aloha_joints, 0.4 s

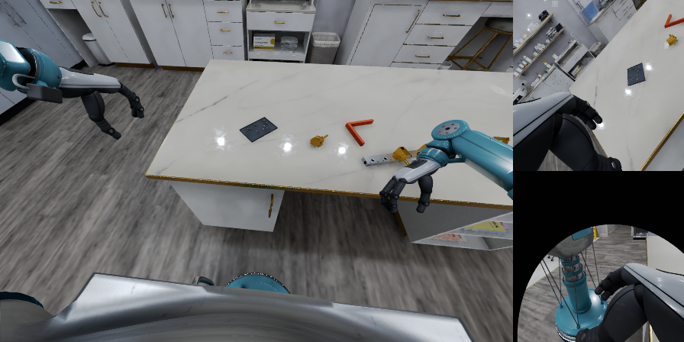R joints 74 50 -79 50 122 -115 -74, 385 -384 94, -73 -5 -68, -7 100 0, 61, tips 15 9 124, 21 85 125, 4 85 125. L joints 94 85 -67 127 79 -73 34, 451 342 272, 0 1 -100, -99 17 0, 60, tips 15 -9 124, 21 -85 125, 5 -84 125. Torso joints 254. Base. Camera 161 7 537, 57 6 -82, 10 -100 0
[1.637, 1.481, -1.176, 2.220, 1.386, -1.267, 0.595, 0.63, 0.015, -0.009, 0.124, 0.021, -0.085, 0.125, 0.005, -0.084, 0.125, 1.290, 0.864, -1.378, 0.877, 2.121, -2.010, -1.290, 0.64, 0.015, 0.009, 0.124, 0.021, 0.085, 0.125, 0.004, 0.085, 0.125, 0.254, 0.000, 0.000, 0.000]

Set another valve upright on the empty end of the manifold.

[1.637, 1.480, -1.176, 2.219, 1.386, -1.267, 0.594, 0.63, 0.016, -0.009, 0.124, 0.021, -0.085, 0.125, 0.005, -0.085, 0.125, 1.291, 0.863, -1.377, 0.876, 2.120, -2.011, -1.290, 0.64, 0.015, 0.008, 0.124, 0.021, 0.085, 0.125, 0.004, 0.085, 0.125, 0.254, 0.021, -0.024, 0.097]
